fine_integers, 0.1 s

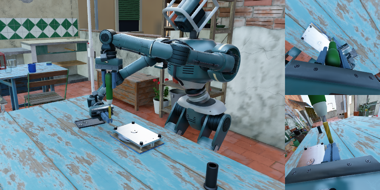R 521 -67 108, 17 98 -14, 98 -17 -1, 3. L 520 -59 278, 2 0 -100, 50 -87 1, 34. Base. Camera 1112 856 567, -62 -72 -30, -76 65 1
52117,-6697,10773,-14477,-12076,-12546,279,52008,-5866,27756,30337,8052,243,3402,0,0,0

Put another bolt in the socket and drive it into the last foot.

51974,-6704,11062,-14391,-12060,-12632,0,51954,-5853,27718,30379,8056,241,0,0,-4,0
